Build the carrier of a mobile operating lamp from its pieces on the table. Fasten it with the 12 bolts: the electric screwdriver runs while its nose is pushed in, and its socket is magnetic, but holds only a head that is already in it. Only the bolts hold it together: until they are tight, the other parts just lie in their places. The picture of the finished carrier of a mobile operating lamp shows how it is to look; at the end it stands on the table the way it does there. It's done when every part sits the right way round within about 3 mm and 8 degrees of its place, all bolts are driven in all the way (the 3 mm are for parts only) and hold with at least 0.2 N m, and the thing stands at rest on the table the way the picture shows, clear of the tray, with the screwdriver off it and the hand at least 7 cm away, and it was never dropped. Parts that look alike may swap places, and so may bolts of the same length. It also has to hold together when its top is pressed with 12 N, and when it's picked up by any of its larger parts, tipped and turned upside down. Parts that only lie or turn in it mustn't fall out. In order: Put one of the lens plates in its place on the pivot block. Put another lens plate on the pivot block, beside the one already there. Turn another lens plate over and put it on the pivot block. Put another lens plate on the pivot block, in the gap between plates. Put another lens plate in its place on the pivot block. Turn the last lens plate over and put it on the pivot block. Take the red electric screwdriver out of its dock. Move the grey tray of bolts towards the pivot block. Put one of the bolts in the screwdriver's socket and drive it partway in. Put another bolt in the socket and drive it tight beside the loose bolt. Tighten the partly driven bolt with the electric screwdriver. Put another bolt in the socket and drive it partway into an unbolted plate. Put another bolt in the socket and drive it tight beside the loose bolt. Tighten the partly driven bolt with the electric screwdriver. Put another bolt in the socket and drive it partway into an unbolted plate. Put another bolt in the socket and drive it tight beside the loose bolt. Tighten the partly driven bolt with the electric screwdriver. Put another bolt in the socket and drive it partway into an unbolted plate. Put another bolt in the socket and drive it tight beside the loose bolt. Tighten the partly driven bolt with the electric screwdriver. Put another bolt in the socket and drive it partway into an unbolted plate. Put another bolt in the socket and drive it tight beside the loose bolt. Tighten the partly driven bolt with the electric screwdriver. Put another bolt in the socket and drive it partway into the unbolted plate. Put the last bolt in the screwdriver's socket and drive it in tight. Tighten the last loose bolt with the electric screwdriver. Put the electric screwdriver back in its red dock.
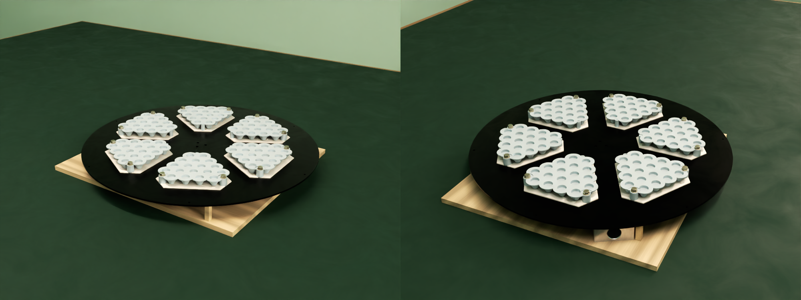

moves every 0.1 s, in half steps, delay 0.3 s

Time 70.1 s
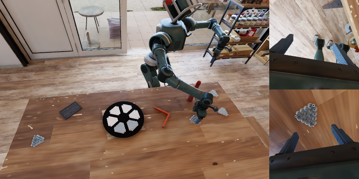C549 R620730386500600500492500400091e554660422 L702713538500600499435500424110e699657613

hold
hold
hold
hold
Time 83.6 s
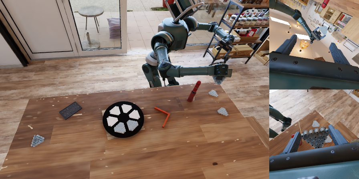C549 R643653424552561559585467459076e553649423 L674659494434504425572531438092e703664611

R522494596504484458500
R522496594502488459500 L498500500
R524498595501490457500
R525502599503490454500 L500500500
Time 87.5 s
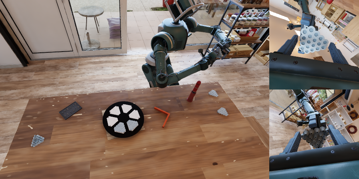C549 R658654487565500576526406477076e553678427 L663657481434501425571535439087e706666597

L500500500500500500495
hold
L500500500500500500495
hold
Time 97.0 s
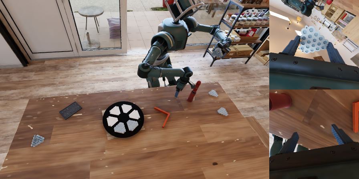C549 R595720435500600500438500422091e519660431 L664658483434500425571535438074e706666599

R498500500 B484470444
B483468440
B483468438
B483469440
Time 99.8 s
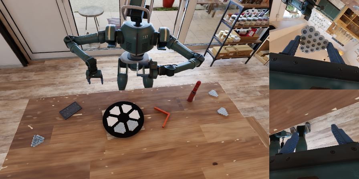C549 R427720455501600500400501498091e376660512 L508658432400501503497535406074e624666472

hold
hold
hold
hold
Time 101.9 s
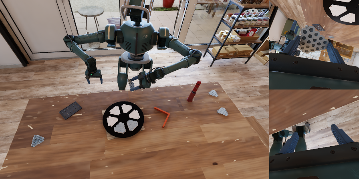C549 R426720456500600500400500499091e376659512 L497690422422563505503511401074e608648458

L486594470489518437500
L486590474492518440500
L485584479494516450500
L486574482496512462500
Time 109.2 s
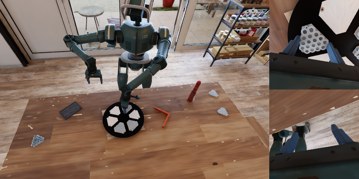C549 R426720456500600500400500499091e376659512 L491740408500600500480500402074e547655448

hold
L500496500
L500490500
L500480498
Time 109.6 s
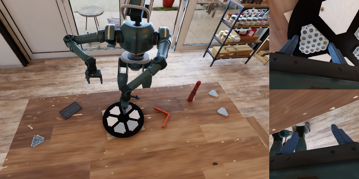C549 R426720456500600500400500499091e376659512 L491740408500600500480500402084e547655448

L500470498
L505458497500498500508
L515444495500496500500
L523434495500492500500
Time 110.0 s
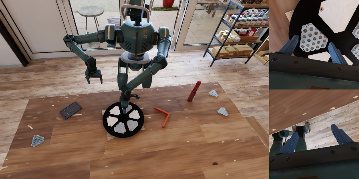C549 R426720456500600500400500499091e376659512 L491737408500600500480500402084e548653448

L531430493500490500500
L539428490502488500500
L546422486502484500500
L552416483500482500500
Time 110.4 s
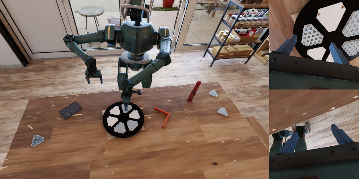C549 R426720456500600500400500499091e376659512 L494724407500600500484500401092e553646447

L553414479500482500500
L552414477500482500500e533452513
L555410478502482500500
L557410480502482500500
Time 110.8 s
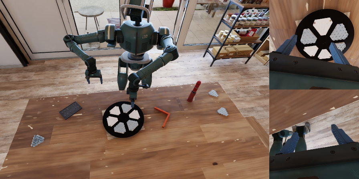C549 R426720456500600500400500499091e376659512 L505707403500600500496500400092e562635447

L557418480500482500500
L560432485500482498500
L566448492500484498500
L576468502500484500500
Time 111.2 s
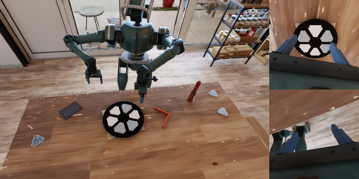C549 R426720456500600500400500499091e376659512 L517687399500600500510500401092e570625450

L587488515500482500500
L593498524502482500500e578484531
L593502525502484500500
L593502525500484500500
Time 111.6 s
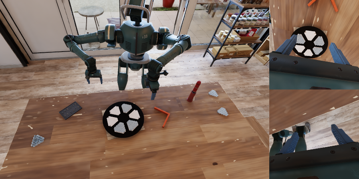C549 R426720456500600500400500499091e376659512 L533677398500600500523500403092e580620454

L596500527500482500500
L598498529502482500500
L598498529502482500500e565500548
L599498526500482498500
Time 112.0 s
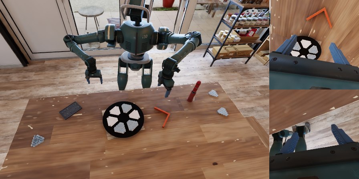C549 R426720456500600500400500499091e376659512 L553678403500600500535500407092e598618461

L598496527500482498500
L599496524502482500500e560528545
L603496523502482500500
L603500523500482500500
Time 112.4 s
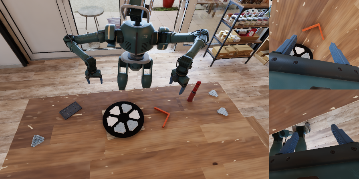C549 R426720456500600500400500499091e376659512 L575677409500600500548500412092e613618471

L599500524500482498500
L597500523500482498500
L597498523502482500500
L597500523502484500500
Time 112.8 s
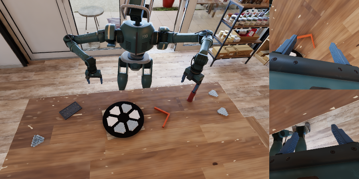C549 R426720456500600500400500499091e376658512 L595676413499600500558500419092e626624482

L593502524500484500500
L593500524500482500500
L599498524500482498500e514512528
L603500523500482498500
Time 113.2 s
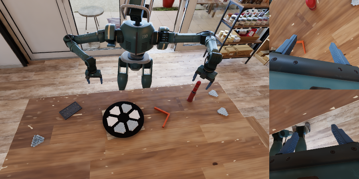C549 R426720456500600500400500499091e376658512 L619676418500600500570500428092e633630491

L603502523500482500500
L601504526502482500500
L596506529502482498500
L586514531500484498500
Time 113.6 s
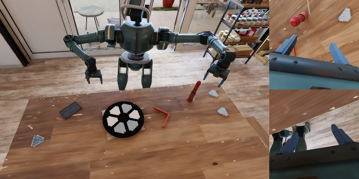C549 R426720456500600500400500499091e376659512 L641676423499600500579500439092e637633497

L572532534500484498500
L561554536500482498500
L552572536500482500500
L545584538500482500500
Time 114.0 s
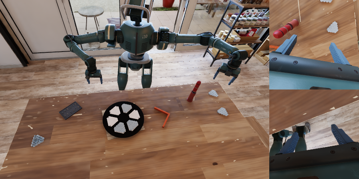C549 R426720456500600500400500499091e376659512 L661679430500600500586501450092e639637500

L536588537500482500500
L532584536500482500500
L531580539500484498500
L531580541500484498500
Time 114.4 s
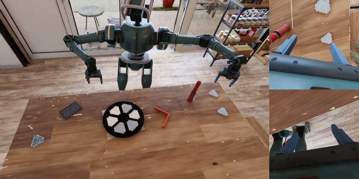C549 R426720456500600500400500499091e376659512 L672695438500600500592501462092e641644505

L531582541500484500500
L532580538500484500500
L530572535500484500500
L524556528500488500500
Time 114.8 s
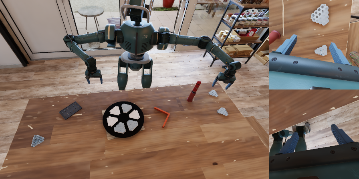C549 R426720456500600500400500499091e376659512 L679714446500600500597500474092e643650511

L516538517500492500500
L510522510
L505508505500498498500
hold
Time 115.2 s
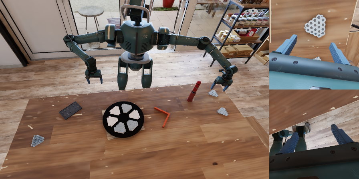C549 R426720456500600500400500499091e376659512 L685728453500600501599500484092e643652512

hold
hold
hold
hold
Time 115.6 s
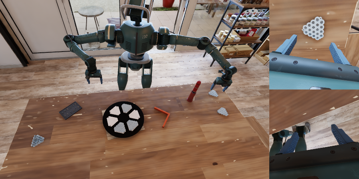C549 R426720456500600500400500499091e376659512 L686730454500600501599500486092e643653512

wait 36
L500502500500504500500
L500506500500510500500
L500510502500520502500
L501514504500530502500
L501520506500542500500
L504524507498554500500
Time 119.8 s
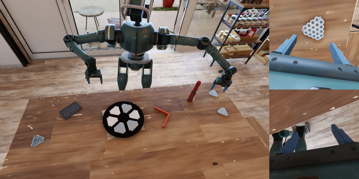C549 R426720456500600500400500499091e376659512 L686731454500600501598500480092e643653511

L506528507500558500500
L506528507500556500500e499512494
Re500500500 L503528505500548500500
L503528505500538500500e498510492
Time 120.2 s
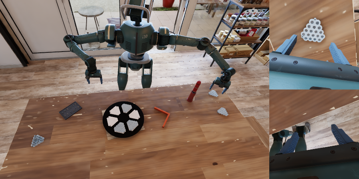C549 R426720456500600500400500499091e376659512 L687735455500600500585500448092e643653510

Re500496500 L500528502500526500500
L498528502500514500500e498510490
Re500496500 L498524500
L500520502e499510494
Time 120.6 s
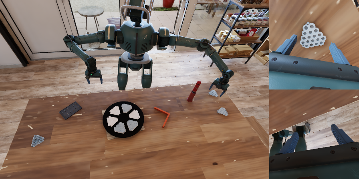C549 R426720456500600500400500499091e376659512 L688742456500600501563501423092e642655508

Re500494500 L500512500
L500508500e500508500
Re500496500 L500504498500500500495
L500502500e500506502
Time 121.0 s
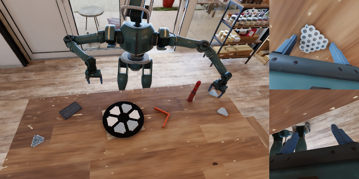C549 R426720456500600500400500499091e376659512 L687747457500600500560500420092e642656505

Re500494500 L500500500500500500495
Le501504506
Re500496500 L500500500500500500495
L500500500500500500500e501504504
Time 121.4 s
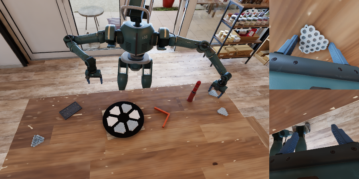C549 R426720456500600500400500499091e376659512 L687748456500600500560500420082e642656505

Re500494500 L500500498500500500495
L500500502500500500500e501504504
L500500500500500500495
L500502502500500500500
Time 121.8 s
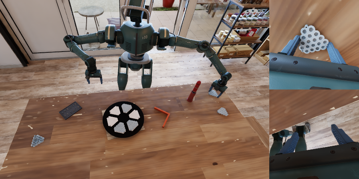C549 R426720456500600500400500499091e376659512 L687747456500600500560500420074e642656505

hold
hold
hold
hold
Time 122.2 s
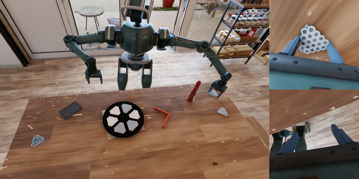C549 R426720456500600500400500499091e376659512 L687747456500600500560500420073e642657505

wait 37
L500498500
L500492500
L500484500
L498474500
L498462500
L500452500500502500500
L497444496
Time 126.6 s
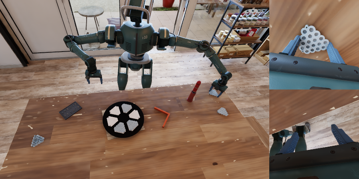C549 R426720456500600500400500499091e376659512 L687746456500600500560500420073e642656506

L491436486500506500500
L483428477500512500500
L476420464502516500500
L473414457502520500500
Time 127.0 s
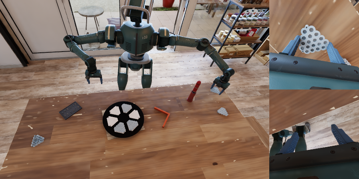C549 R426720456500600500400500499091e376659512 L687735456500600500560500420073e643655512

L473412457500522500500
L473410461500520500500
L473414461500520500500
L473418457500520502500
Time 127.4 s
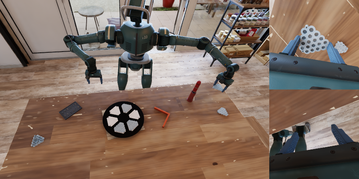C549 R426720456500600500400500499091e376659512 L682718449500600500550500413073e643654513

L470418455500520502500
L468416454500522500500
L464420454500522500500
L460428455500520500500e483462459
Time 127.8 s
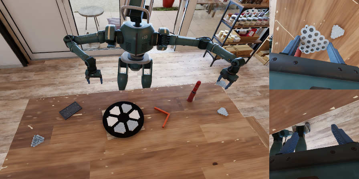C549 R426720456500600500400500499091e376659512 L677701441500600500538500407073e642650507

L449446460500520500500
L435464464500520500500
L426484467500520500500
L417496466500518500500
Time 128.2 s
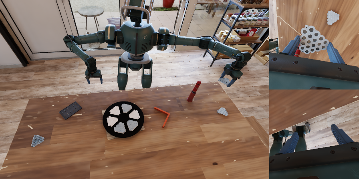C549 R426720456500600500400500499091e376659512 L668681430500600500520500402073e639643498

L411502467500520500500
L407504466500522500500
L405504465500522502500
L402502463500520502500e481484469
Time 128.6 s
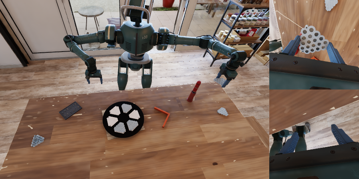C549 R426720456500600500400500499091e376659512 L652676423500600500505500400073e637640495

L402500463500520500500
L403496465500520500500
L408500468500520502500
L412502469500520502500
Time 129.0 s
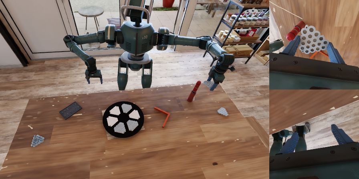C549 R426720456500600500400500499091e376660512 L631677416500600500489500401073e634638489

L408500468500520500500
L401498466498522500500
L400498462498522500500e455482450
L402500461500522500500
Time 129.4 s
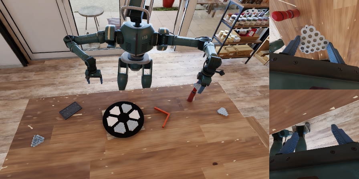C549 R426720456500600500400500499091e376660512 L610677409500600501474501403073e628636480

L402500463500520500500
L401500466500520502500
L405496467500520502500
L410498468500520500500
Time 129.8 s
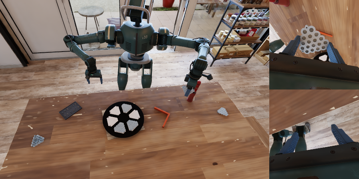C549 R426720456500600500400500499091e376659512 L591677402501600500460500408073e618632469

L409498466498520500500
L407498466498522500500
L405498467498522500500
L406502469500520500500
